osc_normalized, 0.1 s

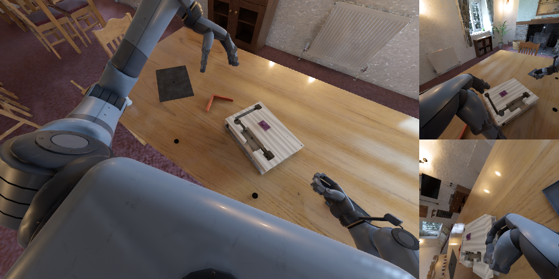R 359 -287 120, 35 94 1, 77 -29 -57, 0, tips 18 39 107, 24 50 109, 6 43 72, -13 41 64. L 539 152 339, -39 -30 -87, -67 74 5, 96, tips 17 13 122, 29 -106 123, 6 -107 124, -18 -107 121. Base. Head 21 62. Camera 110 23 647, 44 17 -88, 36 -93 0

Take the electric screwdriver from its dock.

[0.000, 0.000, 0.000, 0.000, 0.000, 0.000, 1.00, 0.000, 0.000, 0.000, 0.000, 0.000, 0.000, 0.000, 0.000, 0.000, 0.000, 0.000, 0.000, -0.024, 0.136, -0.005, -0.034, 0.030, 0.089, -1.00, 0.000, 0.000, 0.000, 0.000, 0.000, 0.000, 0.000, 0.000, 0.000, 0.000, 0.000, 0.000, 0.000, 0.000, 0.000, 0.000, 0.000]
